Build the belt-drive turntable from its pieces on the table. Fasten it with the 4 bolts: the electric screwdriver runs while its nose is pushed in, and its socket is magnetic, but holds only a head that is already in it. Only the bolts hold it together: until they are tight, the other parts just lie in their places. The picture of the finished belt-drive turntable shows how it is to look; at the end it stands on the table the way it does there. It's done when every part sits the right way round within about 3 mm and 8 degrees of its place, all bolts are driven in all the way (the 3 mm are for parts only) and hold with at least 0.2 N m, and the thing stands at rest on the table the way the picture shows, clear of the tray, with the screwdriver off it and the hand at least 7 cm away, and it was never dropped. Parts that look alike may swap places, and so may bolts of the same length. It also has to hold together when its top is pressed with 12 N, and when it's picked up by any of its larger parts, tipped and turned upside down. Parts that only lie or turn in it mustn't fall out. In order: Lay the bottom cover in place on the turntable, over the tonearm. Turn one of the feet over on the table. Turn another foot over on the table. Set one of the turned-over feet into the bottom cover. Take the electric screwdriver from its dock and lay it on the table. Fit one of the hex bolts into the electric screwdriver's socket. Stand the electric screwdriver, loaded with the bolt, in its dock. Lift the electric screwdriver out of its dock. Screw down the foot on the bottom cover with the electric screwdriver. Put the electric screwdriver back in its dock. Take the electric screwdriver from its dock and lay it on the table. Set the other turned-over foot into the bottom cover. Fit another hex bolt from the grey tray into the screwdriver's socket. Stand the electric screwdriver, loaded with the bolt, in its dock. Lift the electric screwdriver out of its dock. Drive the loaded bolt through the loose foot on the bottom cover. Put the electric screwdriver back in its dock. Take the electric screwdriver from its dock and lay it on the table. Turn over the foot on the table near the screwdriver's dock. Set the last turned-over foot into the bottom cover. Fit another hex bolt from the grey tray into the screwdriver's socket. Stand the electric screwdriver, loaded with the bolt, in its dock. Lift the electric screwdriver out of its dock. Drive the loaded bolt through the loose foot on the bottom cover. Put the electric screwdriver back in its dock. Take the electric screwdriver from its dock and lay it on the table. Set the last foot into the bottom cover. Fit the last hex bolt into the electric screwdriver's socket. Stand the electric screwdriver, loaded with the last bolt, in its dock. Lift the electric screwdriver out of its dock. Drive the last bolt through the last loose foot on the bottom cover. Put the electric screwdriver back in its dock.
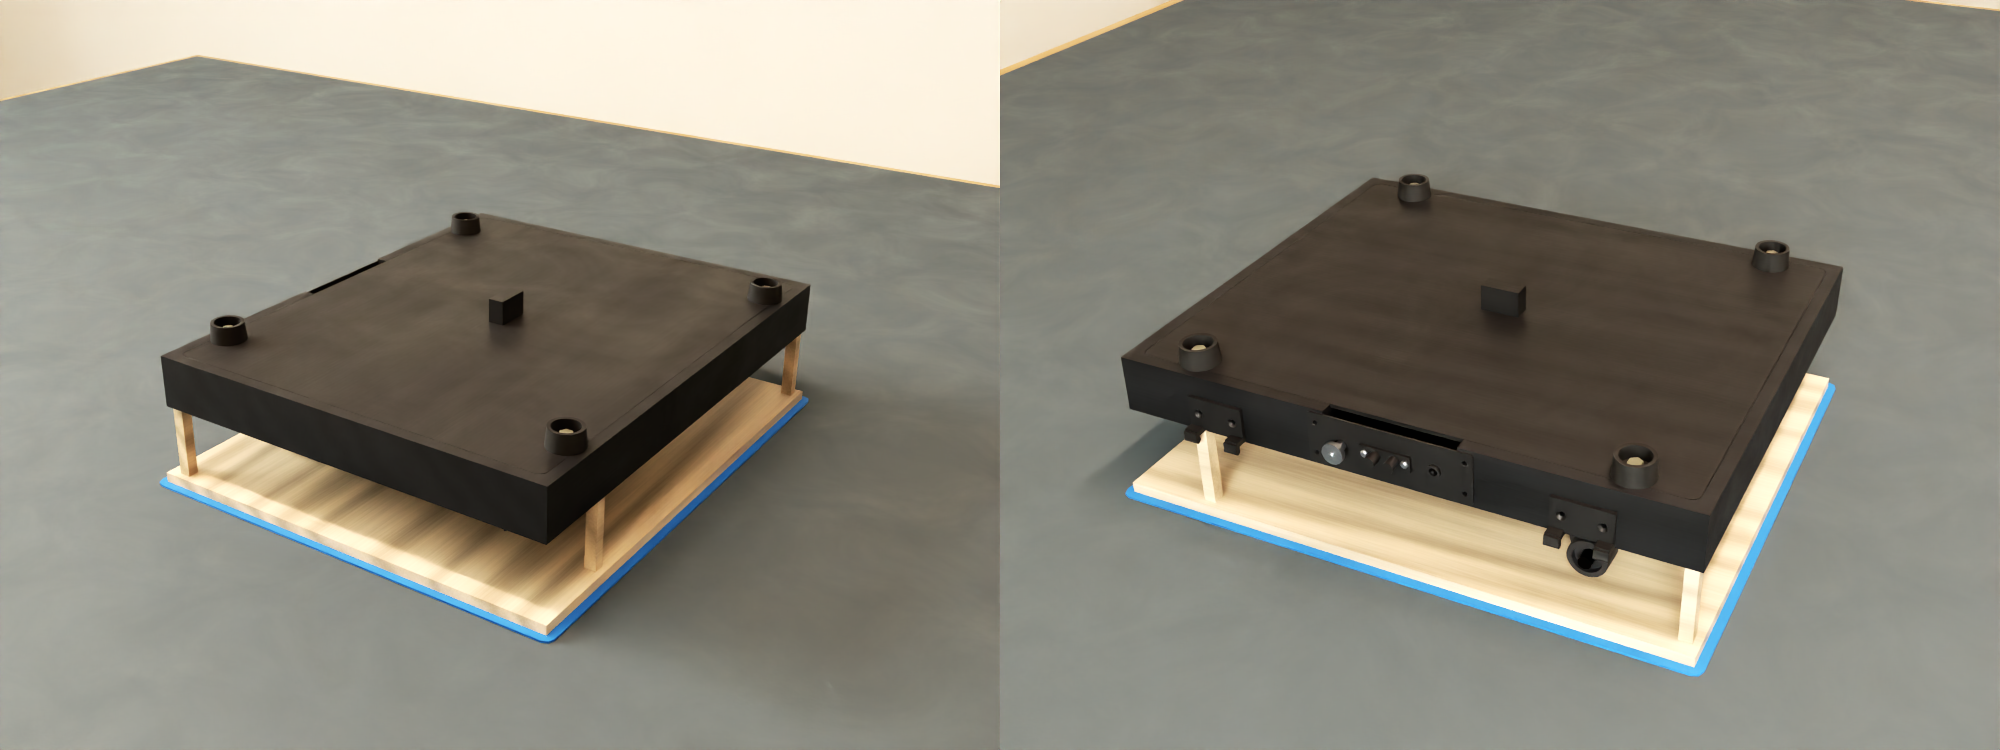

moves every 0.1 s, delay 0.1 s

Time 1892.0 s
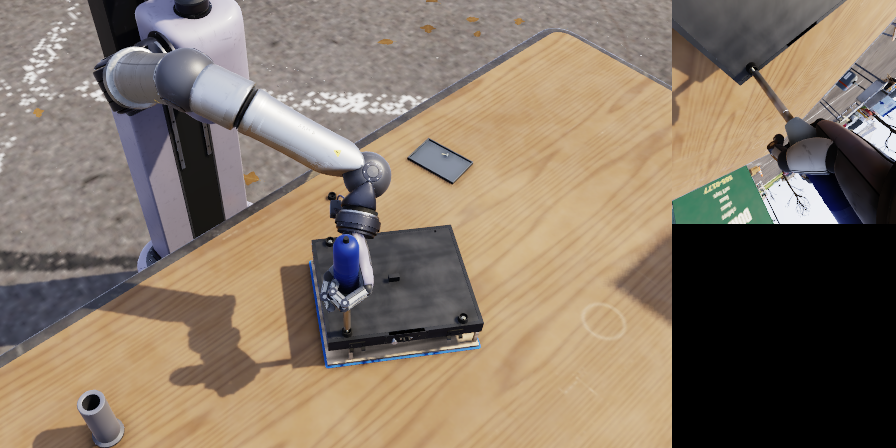C550 R499707386425529441566546440000t532551587i517532566m504531566r492528562e450658451

Rr500508477
Rr501508476
Rr500508477
Ri500506476r501508476
Rr500508477
Rr500508476
Rr500508477
Rm500505476r500508476
Rr500508477
Rr500508476
Rr500508477
Rr501508476
Rm501504476r501508477
Rr501508476
Rr500508477
Rr500508476
Rr500508477
Rm502505476r500508476
Rr500508477
Rr500508476
Rr500508477
Rr500508476
Rr500508477
Rr500508476
Rr500508477
Rr501508476
Rm501504476r500508477
Rr501508476
Rr500508477
Rr500508476
Rr500508477
Rr500508476
Rr500508477
Rr500508476
Rr500508477
Rr501508476
Rr500508477
Rr501508476
Rr500508477
Rr500508476
Rr500508477
Rr500508476
Rr500508477
Rm500505476r500508476
R500496502r500508477
R500495502r501508476
Rr501508477
Rr501508476
Rm501504476r500508477
Rr500508476
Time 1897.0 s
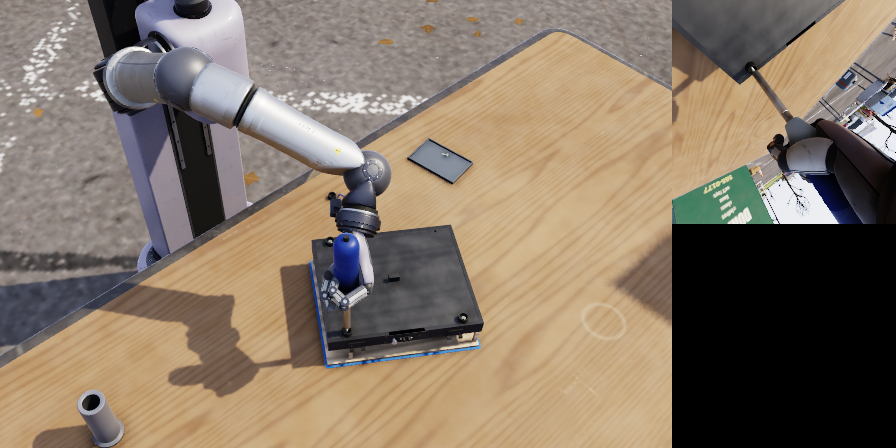C550 R499706386425529441566546440000t532551587i517532566m504531566r492528562e449657451

Rr500508477
Rr500508476
Rr500508477
Rm502505476r500508476
Rr500508477
Rr500508476
Rr500508477
Ri501506476r500508476
Rr500508477
Rr501508476
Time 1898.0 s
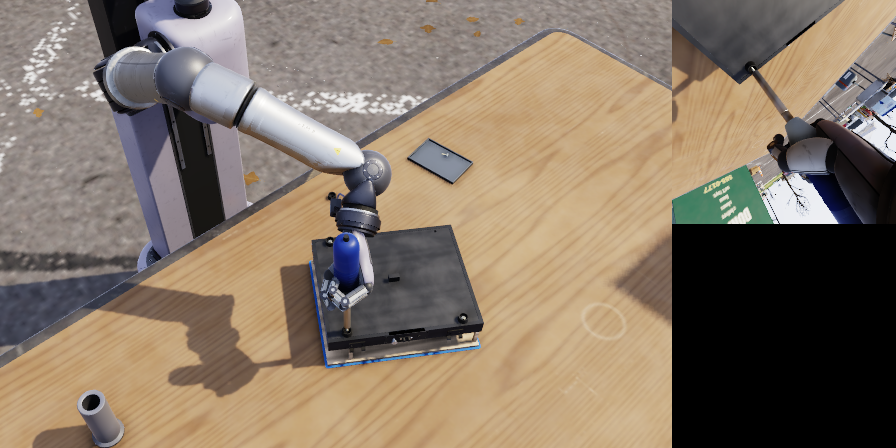C550 R499706386425529441566546440000t532551587i517532566m505531566r492528562e449657451

Ri500506476r500508477
Rr500508476 B501499500
Rm501504476r500508477
Rr500508476
Rr500508477
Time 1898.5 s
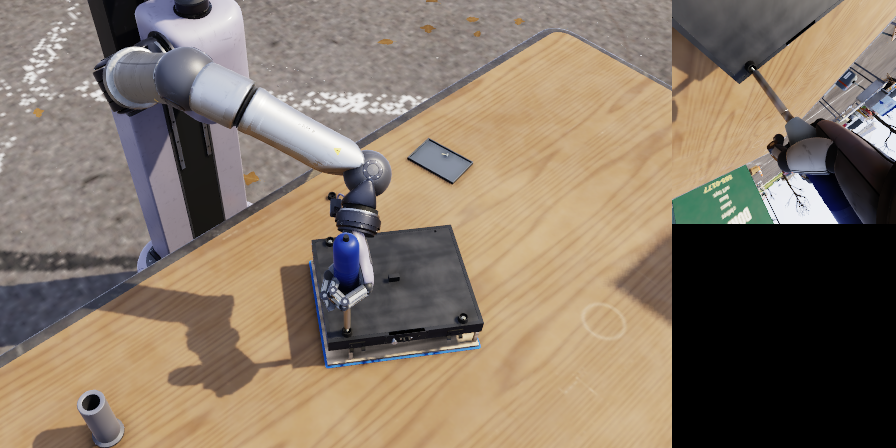C550 R499706386425529441566546440000t532551587i517532566m505531566r492528562e449657451

Rr500508476
Rr500508477
Rr501508476
Rr500508477
Rr500508476
Rr500508477
Ri499506476r500508476
Rr500508477
Rm500505476r501508476
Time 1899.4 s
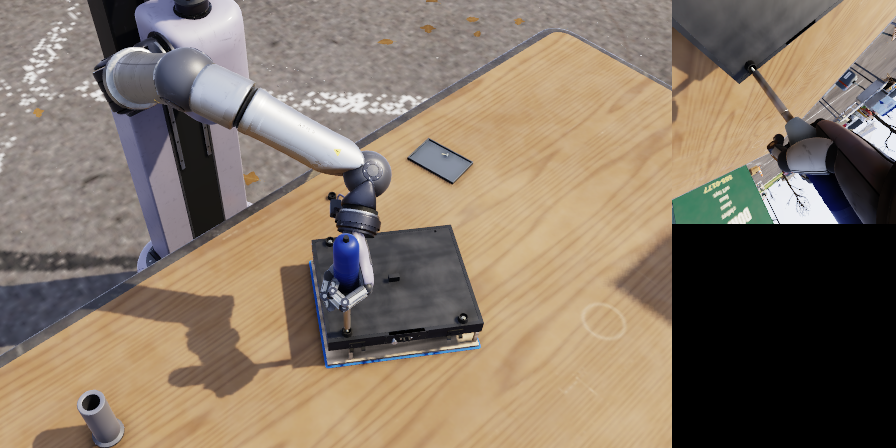C550 R499706386425529441566546440000t532551587i517532566m505531566r492528562e449657451

Rr500508477
Rr501508476
Rr500508477
Rr500508476
Ri500506476m501504476r500508477
Rr500508476
Rr500508477
R500501502r501508476
R500504502r501508477
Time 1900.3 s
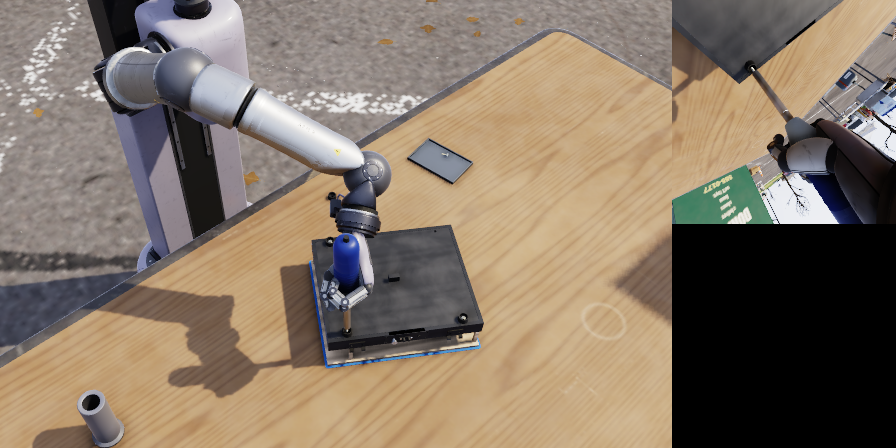C550 R499706386425529441566546440000t532551587i517532566m504531566r492528562e449657451

R500506502m502505476r501508476e500509500
R500507501r500508477
R500505501r500508476
R500498501r500508477e501498500
